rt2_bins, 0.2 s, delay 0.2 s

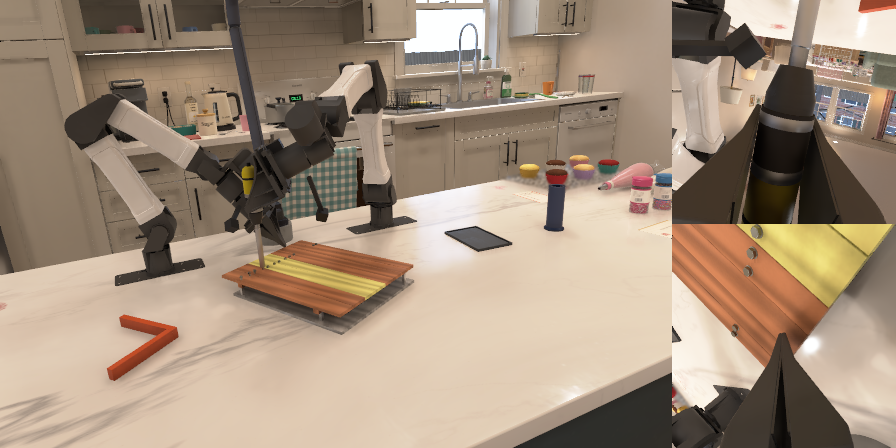R 184 -34 53, 29 59 -75, -31 -69 -66, 0. L 276 -113 176, -34 -86 -39, 93 -37 0, 32. Camera 1169 -317 412, -88 38 -30, 41 91 -7

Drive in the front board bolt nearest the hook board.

0 128 128 128 128 128 128 255 128 128 128 128 128 128 181
